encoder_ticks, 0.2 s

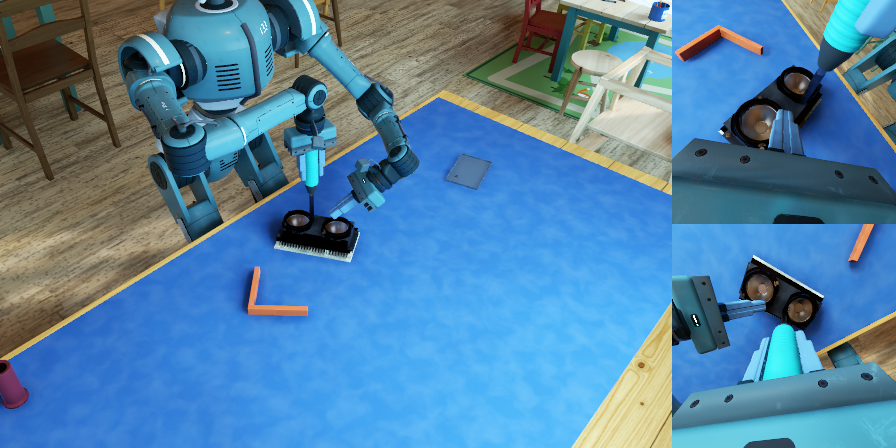R joints 88 24 -86 111 -91 94 -72, 378 -39 190, 2 0 -100, -35 -94 0, 34. L joints 47 19 -52 75 99 -86 99, 430 -10 79, -41 -69 -59, -86 51 -1, 0. Torso joints 370. Base. Camera 1230 -883 1056, -51 56 -65, 73 68 2
3051,2320,1072,3313,1010,3117,1226,34,2581,2263,1452,2896,3171,1071,3174,0,370,0,0,2048

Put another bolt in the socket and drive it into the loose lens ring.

3022,2318,1100,3310,995,3142,1230,0,2581,2263,1449,2896,3165,1071,3178,0,367,0,0,2048
